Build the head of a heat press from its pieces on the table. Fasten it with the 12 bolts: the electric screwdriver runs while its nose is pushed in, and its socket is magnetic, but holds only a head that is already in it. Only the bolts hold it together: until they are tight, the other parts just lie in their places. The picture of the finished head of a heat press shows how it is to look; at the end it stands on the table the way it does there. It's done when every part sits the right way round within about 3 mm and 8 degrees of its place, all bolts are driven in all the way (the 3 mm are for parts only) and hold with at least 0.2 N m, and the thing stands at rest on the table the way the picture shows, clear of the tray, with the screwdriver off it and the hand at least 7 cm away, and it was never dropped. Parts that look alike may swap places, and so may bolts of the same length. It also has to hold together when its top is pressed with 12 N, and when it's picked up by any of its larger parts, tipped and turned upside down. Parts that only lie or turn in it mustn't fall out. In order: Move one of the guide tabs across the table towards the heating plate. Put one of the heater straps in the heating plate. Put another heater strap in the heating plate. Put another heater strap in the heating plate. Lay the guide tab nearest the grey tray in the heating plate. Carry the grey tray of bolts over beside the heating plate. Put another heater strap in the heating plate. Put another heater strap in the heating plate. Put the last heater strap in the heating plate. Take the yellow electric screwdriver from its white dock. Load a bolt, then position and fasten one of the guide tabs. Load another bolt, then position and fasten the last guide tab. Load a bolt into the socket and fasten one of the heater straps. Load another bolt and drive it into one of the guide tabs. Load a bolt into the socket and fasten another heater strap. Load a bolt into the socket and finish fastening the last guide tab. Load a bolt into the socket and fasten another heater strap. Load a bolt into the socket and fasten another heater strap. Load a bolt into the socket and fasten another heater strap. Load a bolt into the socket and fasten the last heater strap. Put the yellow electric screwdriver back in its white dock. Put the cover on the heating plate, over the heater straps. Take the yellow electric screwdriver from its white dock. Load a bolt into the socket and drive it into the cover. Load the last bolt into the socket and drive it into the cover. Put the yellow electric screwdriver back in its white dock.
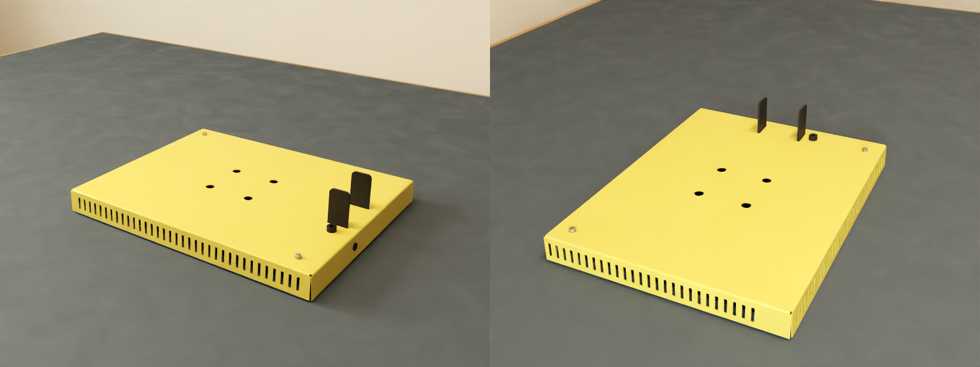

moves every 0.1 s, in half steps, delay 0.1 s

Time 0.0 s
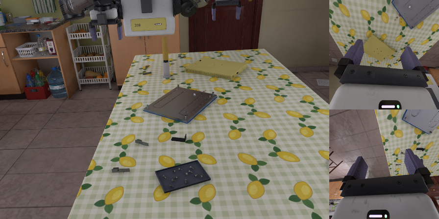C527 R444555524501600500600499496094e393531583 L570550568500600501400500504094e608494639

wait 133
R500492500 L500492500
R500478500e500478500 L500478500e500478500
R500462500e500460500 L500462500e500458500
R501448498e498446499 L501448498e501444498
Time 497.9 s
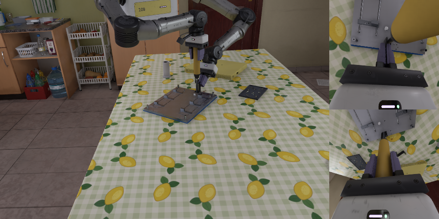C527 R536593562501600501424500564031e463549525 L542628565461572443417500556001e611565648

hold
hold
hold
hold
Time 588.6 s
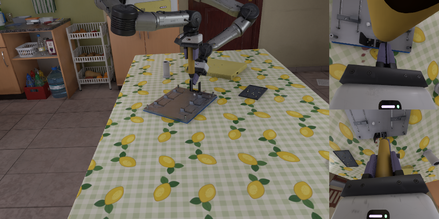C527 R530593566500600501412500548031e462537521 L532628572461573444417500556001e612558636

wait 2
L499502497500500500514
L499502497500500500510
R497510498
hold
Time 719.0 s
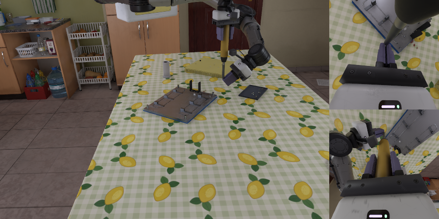C527 R562564531499600500404499473031e481518529 L565612532423563492490500599001e600556613

hold
R500500500
R500500500500504500500
R500500500500514500500
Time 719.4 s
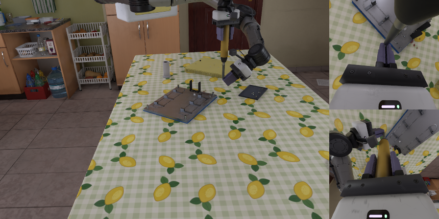C527 R562564531499600500404500473031e481518529 L565612532423563492490500599002e600556613

R500498500500522500500
R500498500500526500500
R500498500500528500500
R501498498500528500500
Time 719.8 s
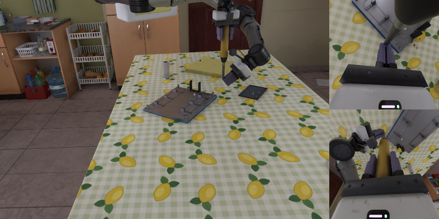C527 R562564531500600500401500489031e481519529 L565612532423563492490500599002e600556613

R501498498500526500500
R502500501500526500500
R502500501500528500500
R502500501500528500500
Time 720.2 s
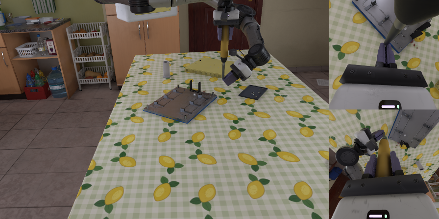C527 R562564532500600501400500509031e481519529 L565612532423563492490500599002e600556613

R500498500500526500500
R500498500500526500500
R500498500500526500500
R500498500500526500500
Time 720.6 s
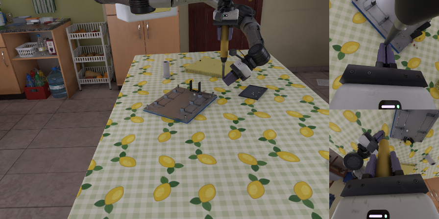C527 R562564532500600501404500528031e481520529 L565612532423563492490500599002e600556613

R500498500500526500500e500494500
R501498498500528500500
R501498498500528500500
R500500500500526500500 L500502500
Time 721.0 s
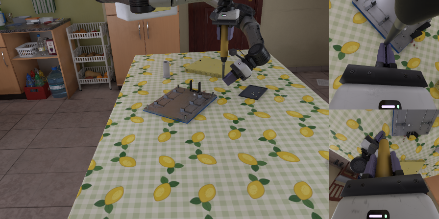C527 R562563532500600500410500544031e481519529 L565612532423563492490500599002e600555613

R500498500500526500500
R500498500500526500500
R500498500500522500500
R500498500500514500500
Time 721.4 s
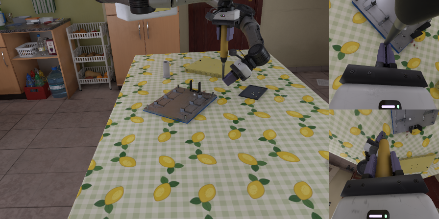C527 R562564532500600501420500560031e481520529 L565612532423563492490500599002e600555613

hold
hold
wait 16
R503498499
R505498499
